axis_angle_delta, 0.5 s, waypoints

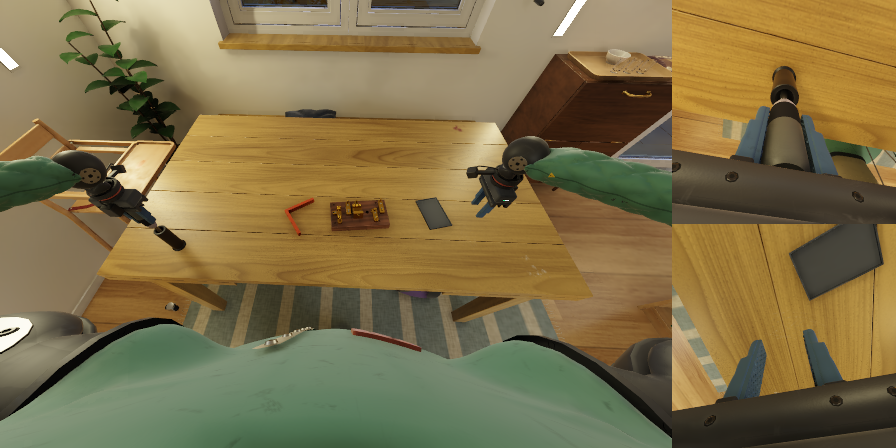R 579 -432 190, 0 0 -100, 100 0 0, 40. L 492 619 183, 1 0 -100, 0 -100 0, 31. Camera 128 5 764, 54 2 -84, 4 -100 0

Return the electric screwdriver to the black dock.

right position: 0.0 0.0 0.0; rotation: 1.00 0.05 -0.05 0.1
left position: 0.0 0.1 -2.5; rotation: 0.24 0.89 -0.38 0.2; gripper: 2.1
